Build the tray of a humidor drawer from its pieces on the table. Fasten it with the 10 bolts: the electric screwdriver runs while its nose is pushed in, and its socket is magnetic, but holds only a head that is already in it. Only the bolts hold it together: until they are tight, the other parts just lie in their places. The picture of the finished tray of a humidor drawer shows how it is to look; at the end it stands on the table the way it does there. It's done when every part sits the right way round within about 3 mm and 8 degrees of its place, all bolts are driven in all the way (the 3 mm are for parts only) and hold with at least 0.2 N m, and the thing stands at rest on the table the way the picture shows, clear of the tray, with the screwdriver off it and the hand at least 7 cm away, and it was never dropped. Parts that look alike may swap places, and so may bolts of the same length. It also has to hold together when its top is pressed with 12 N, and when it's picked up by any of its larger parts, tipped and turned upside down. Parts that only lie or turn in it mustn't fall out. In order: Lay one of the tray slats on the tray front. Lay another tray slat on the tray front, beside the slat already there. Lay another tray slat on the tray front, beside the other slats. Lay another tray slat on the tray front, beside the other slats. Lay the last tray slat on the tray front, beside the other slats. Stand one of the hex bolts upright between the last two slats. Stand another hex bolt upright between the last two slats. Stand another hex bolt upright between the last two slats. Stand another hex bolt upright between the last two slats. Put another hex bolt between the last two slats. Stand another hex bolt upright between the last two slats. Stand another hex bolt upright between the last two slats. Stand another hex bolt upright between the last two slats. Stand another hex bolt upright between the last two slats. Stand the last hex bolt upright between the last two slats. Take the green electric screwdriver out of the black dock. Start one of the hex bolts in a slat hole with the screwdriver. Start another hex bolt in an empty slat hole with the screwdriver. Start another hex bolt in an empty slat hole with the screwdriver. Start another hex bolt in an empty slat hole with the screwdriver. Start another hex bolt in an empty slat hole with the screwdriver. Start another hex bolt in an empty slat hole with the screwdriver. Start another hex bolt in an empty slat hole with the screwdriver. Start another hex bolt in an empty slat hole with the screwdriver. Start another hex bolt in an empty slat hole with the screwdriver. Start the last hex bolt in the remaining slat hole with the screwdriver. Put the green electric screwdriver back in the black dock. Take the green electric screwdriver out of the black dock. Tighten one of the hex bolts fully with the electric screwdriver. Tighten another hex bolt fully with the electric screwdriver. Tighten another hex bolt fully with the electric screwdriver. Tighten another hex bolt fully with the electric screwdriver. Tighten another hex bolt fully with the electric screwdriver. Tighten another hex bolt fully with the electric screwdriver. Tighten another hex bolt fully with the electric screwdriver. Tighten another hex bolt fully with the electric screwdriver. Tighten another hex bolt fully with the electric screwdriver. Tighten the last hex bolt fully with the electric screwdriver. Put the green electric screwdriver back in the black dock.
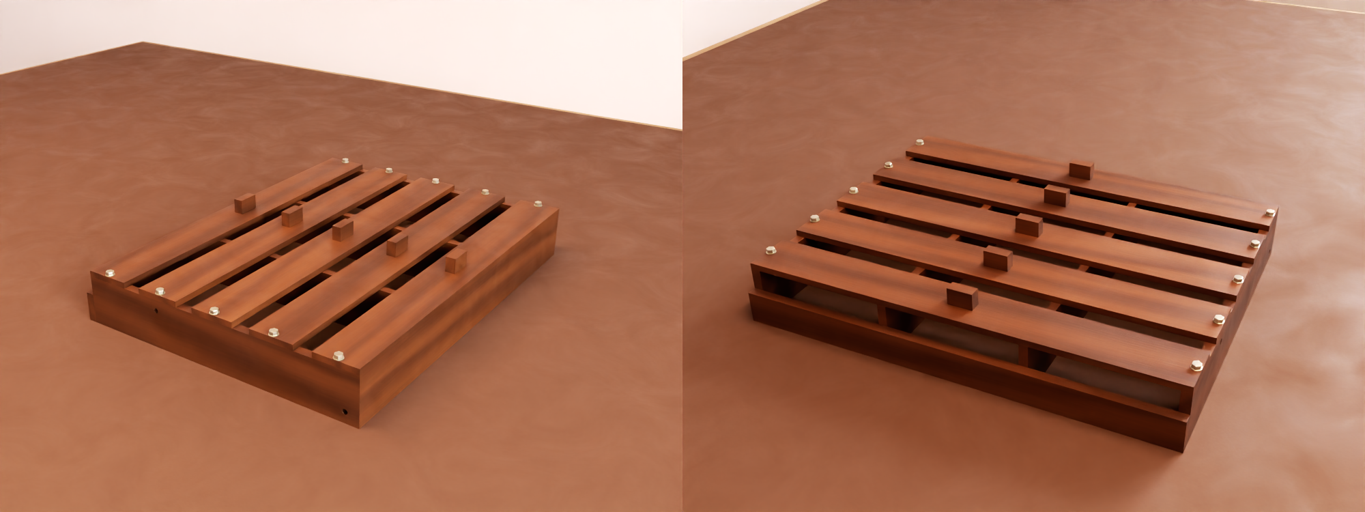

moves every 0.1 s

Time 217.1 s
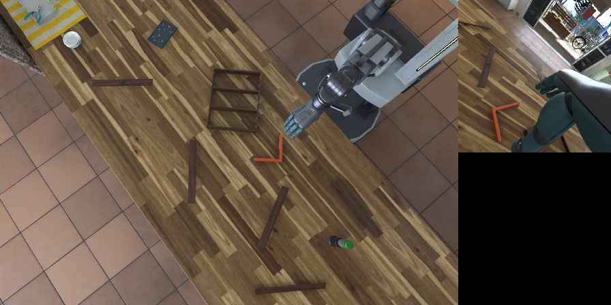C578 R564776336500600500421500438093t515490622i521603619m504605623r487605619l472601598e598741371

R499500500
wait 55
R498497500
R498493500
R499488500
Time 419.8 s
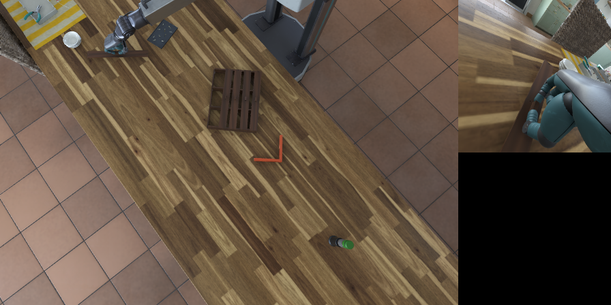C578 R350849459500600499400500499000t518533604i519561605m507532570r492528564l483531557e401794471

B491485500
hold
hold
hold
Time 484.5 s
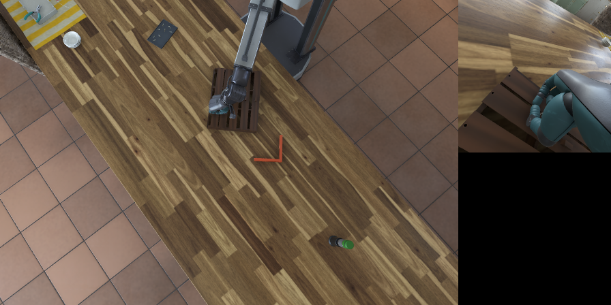C578 R483847376518598496402518509000t518542603i520554603m507533571r492530566l482531558e509788402

Rt500496501i499504501m500500504r500500503l500500502
Ri499504501m500502508r500501507l500500508
Rt500498501m500502511r499501506l500501506
Rm499502509r499501505l501500506
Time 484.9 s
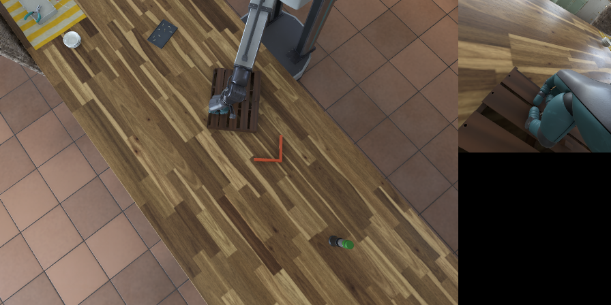C578 R483847376518598496402518509000t517538604i519557604m507534579r492530571l482531564e509788402

R499499501m499502507r499501503l500500505
R500497501t500499500i500501500m500501503r500501503
R500494502t500498500i499502500m500501503r500501503
R499492504r500500502l501501502
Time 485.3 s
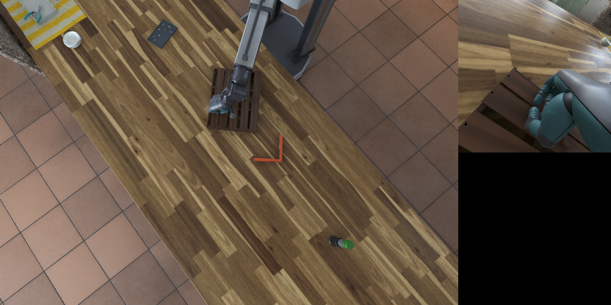C578 R483846376518598496402518509000t518538604i519559604m506536585r492532576l482531568e509787402

R499492506t500497500i499502500
R500492507t500498500r500500501l500501502
R500494507
R499496506
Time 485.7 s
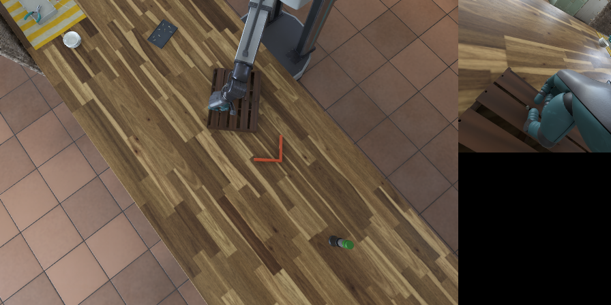C578 R483843379518598496402518509000t518535604i519560604m506536587r492532578l482532570e509784405

R499498503l500501501
hold
hold
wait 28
R499499501
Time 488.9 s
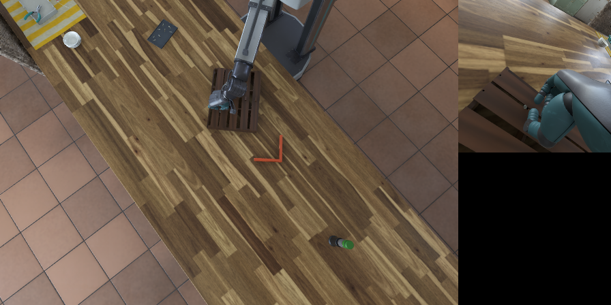C578 R483842379518598496402518509000t518535604i519560604m506536587r492532578l481532570e509783406

R495498505500502500500
R491497511500505500500
R486496520499509500500
R482494527499512500500
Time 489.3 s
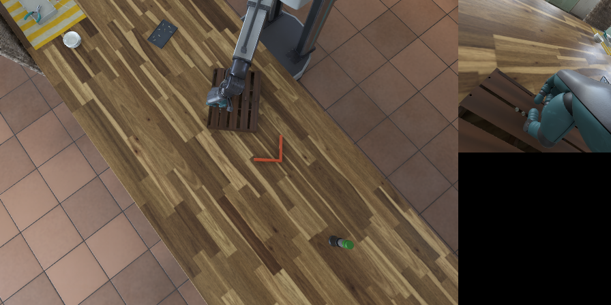C578 R480841384517598494403518516000t518535604i519560604m506536587r492532578l481532570e507782409

R476494535499515500500
R472494540499517501500
R470496544499519501500
R470497545499519501500
